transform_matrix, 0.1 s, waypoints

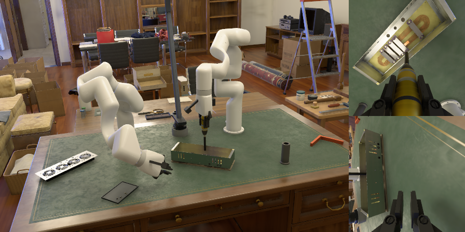R 532 -199 75, -20 77 -61, 48 -47 -74, 11. L 351 45 209, 0 -1 -100, -98 -20 0, 32. Camera 1867 -446 856, -91 20 -36, 24 97 -5
right matrix: 0.854 0.482 -0.196 0.532 0.440 -0.468 0.767 -0.199 0.278 -0.741 -0.611 0.075; gripper: 0.011
left matrix: 0.198 -0.980 0.000 0.351 -0.980 -0.198 -0.007 0.045 0.006 0.002 -1.000 0.209; gripper: 0.032

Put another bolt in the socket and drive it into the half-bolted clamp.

right matrix: 0.986 0.050 -0.160 0.534 0.147 -0.718 0.680 -0.231 -0.081 -0.694 -0.716 0.075
left matrix: 0.197 -0.980 0.001 0.351 -0.980 -0.197 -0.007 0.045 0.007 0.001 -1.000 0.203; gripper: 0.000
